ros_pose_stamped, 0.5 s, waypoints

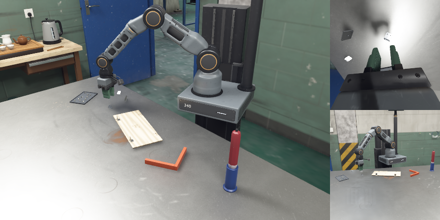R 240 -481 833, 0 0 -100, 100 5 0, 26. Base. Camera 1324 462 1477, -77 -43 -47, -48 88 -2
pose: {position: {x: 0.2400, y: -0.4812, z: 0.8327}, orientation: {x: -0.691, y: -0.723, z: -0.001, w: 0.001}}
gripper: {position: 0.0260}
base: {forward: 0.0000, left: 0.0000, turn_left: 0.000}

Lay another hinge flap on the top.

pose: {position: {x: 0.2408, y: -0.4842, z: 0.8082}, orientation: {x: -0.877, y: -0.481, z: 0.002, w: 0.002}}
base: {forward: -0.0001, left: 0.0000, turn_left: -0.001}
